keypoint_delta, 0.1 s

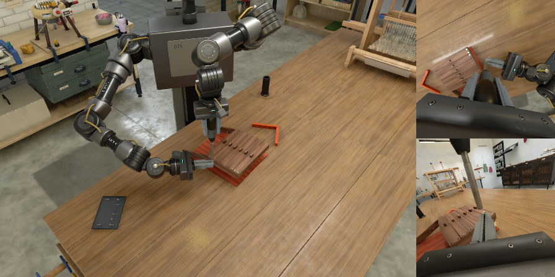R -16 879 847, 98 8 17, 17 0 -99, 2. L -7 718 853, 0 100 0, -98 0 -17, 35. Base. Camera 1008, -2 66 75, 100 3 0

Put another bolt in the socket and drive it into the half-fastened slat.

R500500500501500496499500504 L501506495510500502490500499 B500500500
